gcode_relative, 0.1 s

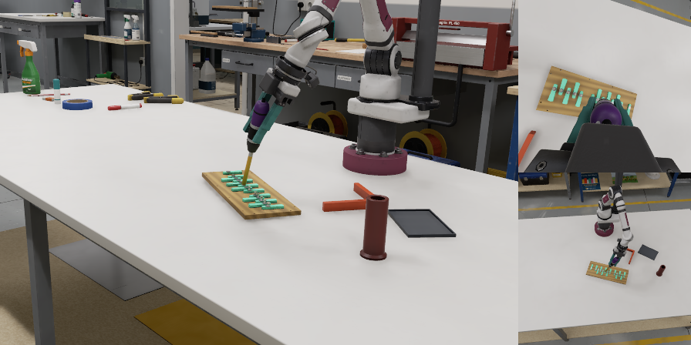R 449 13 916, 27 -39 -88, -16 -92 36, 32. Camera 1346 1030 1213, -64 -71 -27, -75 66 2

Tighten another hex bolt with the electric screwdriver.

G91 G1 X0.1 Y-0.3 Z1.8 A0.4 B-0.1 C-0.1 S26.4
